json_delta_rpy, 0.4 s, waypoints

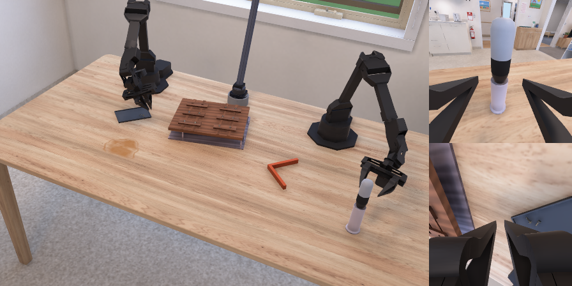R 329 -289 69, -31 29 -91, 26 -89 -37, 11. L 525 666 141, 92 -27 -29, -28 -96 0, 62. Camera 1721 614 1085, -74 -31 -59, -42 91 4

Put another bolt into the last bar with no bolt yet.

{"right": {"position": {"x": -2.6, "y": -41.2, "z": -16.1}, "rotation": {"roll": -18.4, "pitch": 4.7, "yaw": -17.8}}, "left": {"position": {"x": 0.0, "y": 0.0, "z": 0.1}}}
